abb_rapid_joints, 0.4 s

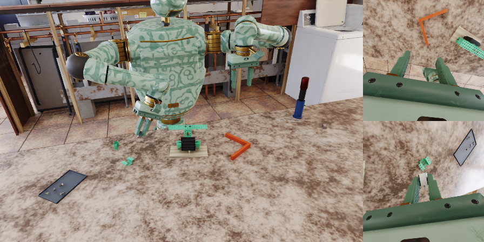R joints 107 27 -111 119 -146 124 30, 434 -182 892, 17 -47 -87, 29 -82 50, 19. L joints 108 57 -77 120 151 -131 -67, 419 247 1042, 0 1 -100, 1 -100 -1, 56. Torso joints 266. Base. Camera 1264 -163 1392, -86 16 -49, 21 98 -5
T_ROB_R: MoveAbsJ [107.1,26.6,-111.2,118.9,-146.5,124.1,29.8], vmax, fine, tool0;
T_ROB_R: g_MoveTo 19.0;
T_ROB_L: MoveAbsJ [107.8,57.0,-77.4,120.4,150.9,-130.9,-66.5], vmax, fine, tool0;
T_ROB_L: g_MoveTo 56.2;
Set_torso [265.9];
Set_base [0.0,0.0,0.0];

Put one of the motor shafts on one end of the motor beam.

T_ROB_R: MoveAbsJ [110.9,14.3,-108.6,126.8,-149.2,118.1,75.9], vmax, fine, tool0;
T_ROB_R: g_MoveTo 15.0;
T_ROB_L: MoveAbsJ [107.6,56.9,-77.4,120.4,150.7,-130.8,-66.6], vmax, fine, tool0;
Set_torso [267.1];
